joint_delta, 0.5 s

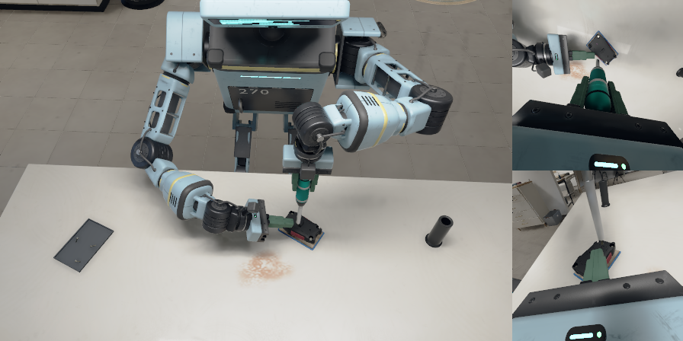R joints 77 22 -59 85 -68 54 -69, 498 67 72, -15 94 -31, 99 16 2, 0. L joints 132 26 -84 95 102 -100 71, 505 94 257, 1 0 -100, 0 100 0, 32. Torso joints 364. Base. Camera 1127 16 1073, -63 -4 -78, -6 100 0

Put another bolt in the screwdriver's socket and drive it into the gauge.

R571459427488446529574500 L479612476607487528487468 T502 B500500500
